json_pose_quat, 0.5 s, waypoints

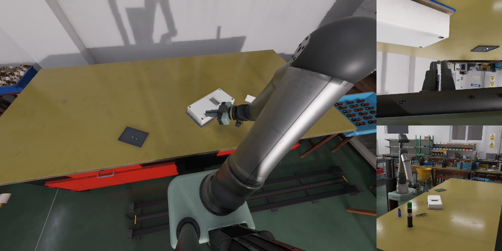R 411 -35 111, 48 74 -47, -87 48 -12, 6. Base. Camera 2 139 643, 55 -9 -83, -16 -99 0
{"arm": {"position": [0.411, -0.035, 0.111], "rotation": [0.468, -0.461, 0.722, 0.216], "gripper": 0.006}, "base": [0.000, 0.000, 0.000]}

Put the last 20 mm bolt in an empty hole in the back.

{"arm": {"position": [0.480, -0.077, 0.116], "rotation": [0.293, -0.367, 0.855, 0.219], "gripper": 0.000}}
